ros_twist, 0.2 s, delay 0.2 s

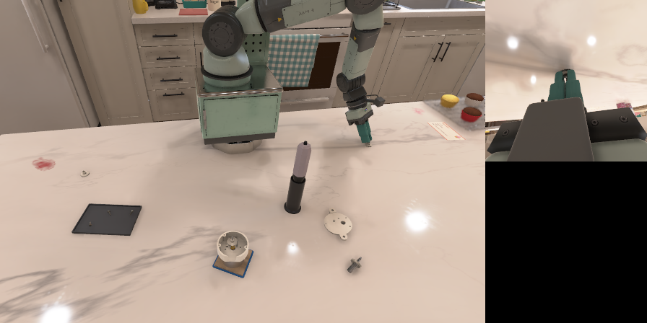R 108 470 24, 43 31 -85, -57 82 1, 6. Camera 847 -150 596, -76 16 -63, 19 98 2

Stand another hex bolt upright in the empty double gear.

twist: {linear: {x: 0.000, y: 0.000, z: -0.006}, angular: {x: 0.00, y: 0.00, z: 0.00}}
gripper: {position: 0.000}
